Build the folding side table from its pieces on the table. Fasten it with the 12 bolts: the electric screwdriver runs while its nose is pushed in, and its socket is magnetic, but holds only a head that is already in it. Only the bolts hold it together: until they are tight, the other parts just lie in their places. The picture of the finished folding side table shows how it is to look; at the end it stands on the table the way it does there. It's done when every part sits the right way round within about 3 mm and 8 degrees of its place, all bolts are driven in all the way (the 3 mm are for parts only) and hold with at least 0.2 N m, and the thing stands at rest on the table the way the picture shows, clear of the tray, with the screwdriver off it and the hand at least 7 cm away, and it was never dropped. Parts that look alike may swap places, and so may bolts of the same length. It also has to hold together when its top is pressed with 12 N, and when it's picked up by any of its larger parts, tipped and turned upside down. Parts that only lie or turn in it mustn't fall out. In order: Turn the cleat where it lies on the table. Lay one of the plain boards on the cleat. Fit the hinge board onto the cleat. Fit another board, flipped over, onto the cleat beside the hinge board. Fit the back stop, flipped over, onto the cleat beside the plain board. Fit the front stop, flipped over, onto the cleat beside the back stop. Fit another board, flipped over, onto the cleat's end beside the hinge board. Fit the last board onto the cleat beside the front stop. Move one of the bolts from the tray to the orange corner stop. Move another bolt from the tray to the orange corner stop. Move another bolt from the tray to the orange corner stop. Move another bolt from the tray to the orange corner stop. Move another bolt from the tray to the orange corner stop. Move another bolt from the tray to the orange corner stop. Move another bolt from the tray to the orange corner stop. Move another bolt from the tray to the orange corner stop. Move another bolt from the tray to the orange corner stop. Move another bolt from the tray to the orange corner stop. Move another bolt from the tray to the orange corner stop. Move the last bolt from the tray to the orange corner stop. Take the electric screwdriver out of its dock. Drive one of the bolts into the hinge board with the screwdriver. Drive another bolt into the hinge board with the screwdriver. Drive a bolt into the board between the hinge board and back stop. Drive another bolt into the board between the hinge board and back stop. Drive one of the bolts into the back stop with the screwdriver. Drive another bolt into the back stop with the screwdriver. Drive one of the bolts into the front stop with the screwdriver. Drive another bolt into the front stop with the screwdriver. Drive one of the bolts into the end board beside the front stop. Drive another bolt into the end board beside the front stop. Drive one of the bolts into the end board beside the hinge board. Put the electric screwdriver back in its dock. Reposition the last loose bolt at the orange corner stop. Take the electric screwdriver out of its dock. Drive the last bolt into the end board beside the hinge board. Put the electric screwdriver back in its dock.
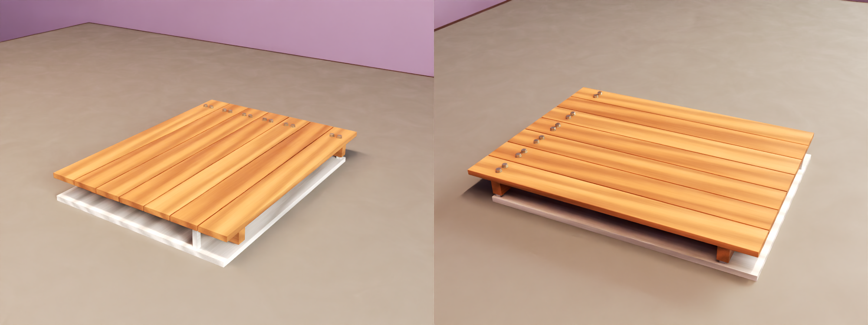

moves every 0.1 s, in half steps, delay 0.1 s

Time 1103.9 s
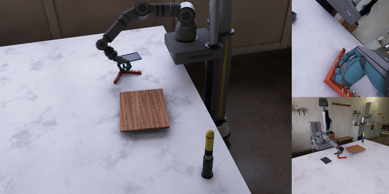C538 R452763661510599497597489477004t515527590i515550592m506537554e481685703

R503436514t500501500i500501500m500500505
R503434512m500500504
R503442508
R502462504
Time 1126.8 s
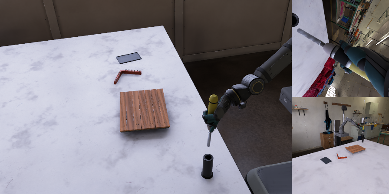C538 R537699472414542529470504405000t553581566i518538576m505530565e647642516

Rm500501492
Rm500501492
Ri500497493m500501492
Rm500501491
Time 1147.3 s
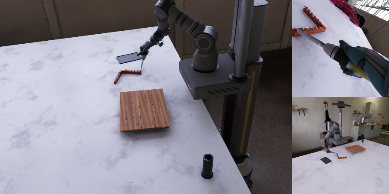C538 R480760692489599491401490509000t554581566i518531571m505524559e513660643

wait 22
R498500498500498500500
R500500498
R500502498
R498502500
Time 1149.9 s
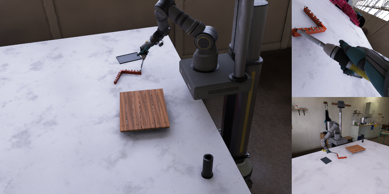C538 R480760692489599491401490508000t554581566i518531571m505524558e513660643

R496502500
R498502500
R500502500
hold
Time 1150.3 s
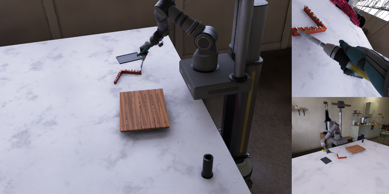C538 R480761692489599491401490508000t554581566i518531571m505524558e513661644

R500504500498500502500
R500516500486500505500
R500528500474500508500
R500540500465500510500
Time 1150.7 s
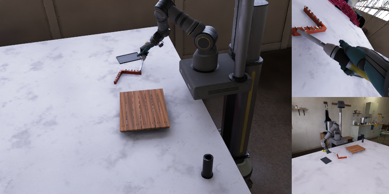C538 R480763692487598486401489508000t554581566i518530571m505524558e513663647

R502542498464500506500
R504530496471504490500
R508516493478506471500
R510504493485506459500
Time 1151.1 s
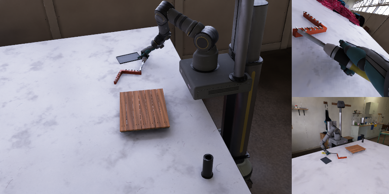C538 R481769691489594469401492511000t554581566i518530571m504524558e513670652

R512500493489506453500
R514496495491506451500
R514496497490508449500
R514494497490508449500
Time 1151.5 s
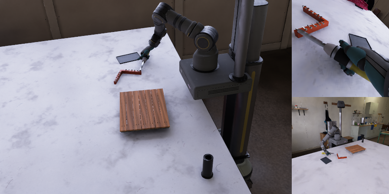C538 R484769690511592462403518514000t554581566i518530571m504524558e510671648

R512494497490508449500
R512492497490506449500i500499492m500503491
R510492495490506449500e477536480
R510490495490506449500
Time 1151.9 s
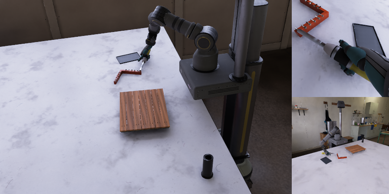C538 R486768690531585457410541516000t554581566i517530571m504524558e507673646

R510490495493506452500
R506492498496506466500
R504494498i501499492
hold
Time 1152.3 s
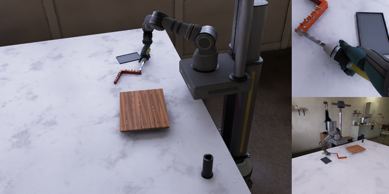C538 R488766689548573452423561516000t554581566i517530570m504524558e505679644

R500498498500500498500
Ri500499492
hold
hold
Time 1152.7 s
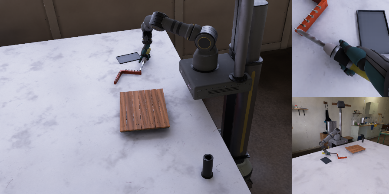C538 R488766689549572451424563516000t554581566i517530570m504523558e504680644

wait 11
R498498500
R498496504
R498494506
R501492508
R503482510
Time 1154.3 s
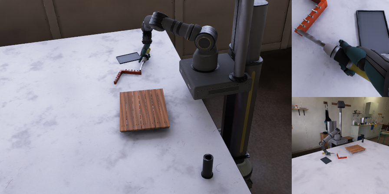C538 R488766689549572451424563516000t554581566i517530570m504523558e505680644

R503470512
R503460510
R501456508
R500464504
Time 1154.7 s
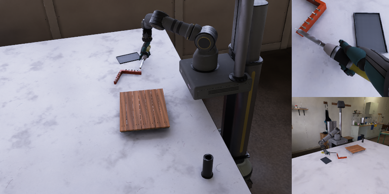C538 R488762691549572451424563516000t554581566i517530570m504523558e505678645

hold
hold
hold
hold
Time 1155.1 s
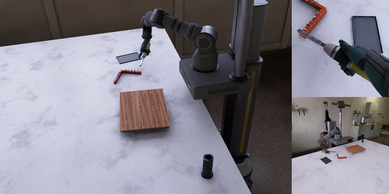C538 R488758691549572451424563516000t554581566i517530570m504523558e506676645

hold
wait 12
R500496500
R498488496500498500500
R497478490
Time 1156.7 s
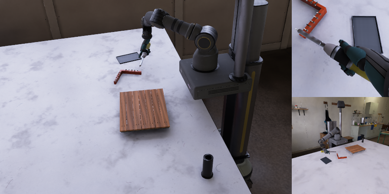C538 R488758691549572451424563516000t554581566i517530570m504523558e506676645

R490462473500492494500
R485448453501488490500e491474451
R479448429501482484500
R474456410503476480500
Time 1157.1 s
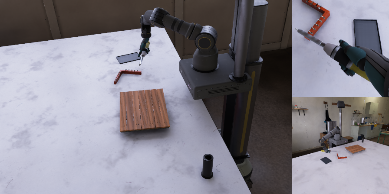C538 R488754688552571453425565514000t554581566i517530570m504523558e505674641

R471472394504472478500
R468482384506470476500
R468490380508468477500e489492397
R468492380511468479500
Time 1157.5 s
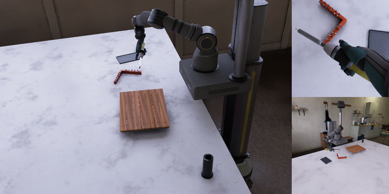C538 R483749672568564464433574505000t554581566i517530570m504523558e503669624

R468490378515466481500m500503491
R467486374517464483500
R469480372519462485500
R471478368521462487500e530494388
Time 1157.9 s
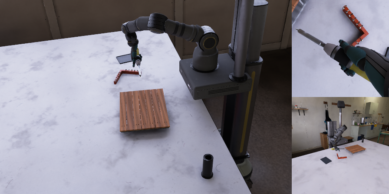C538 R479747653579559482440580499000t554581566i517530570m504523557e504668607

R471476368523460490500
R471474366526460494500
R471472366526460498500
R473468366526460502500e556496406
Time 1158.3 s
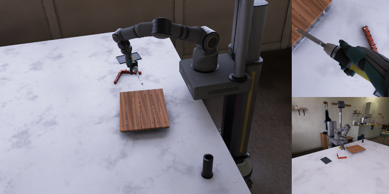C538 R475744636583555503445583497000t554581566i517529570m504523557e508667595

R473468364524460506500
R473468366525458510500
R473468366525458514500
R473470366523458518500e563506432
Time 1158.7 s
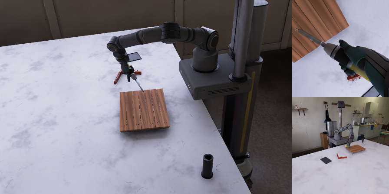C538 R470739616579554529444583497000t554581566i517529570m504523557e516667581

R475470365521458521500
R475470365520458525500
R477470365516458527500
R477468365514456529500e559512454
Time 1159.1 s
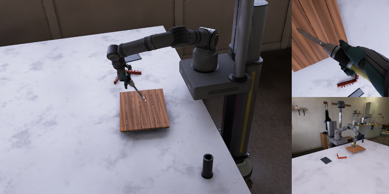C538 R466735596564556552437577494000t554581566i517529570m504523557e526668571

R475468363510456533500
R475468363508456536500
R479468365505456538500
R481468369503456538500
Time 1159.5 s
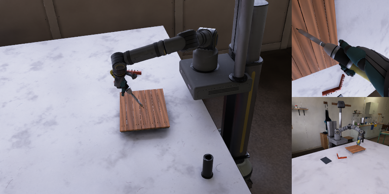C538 R461731576540560569428567484000t554581566i517529570m504523557e535670564

R481470375499458538500
R482478387496462536500e543514479
R486490411494470528500
R492504438495478520500i501499492
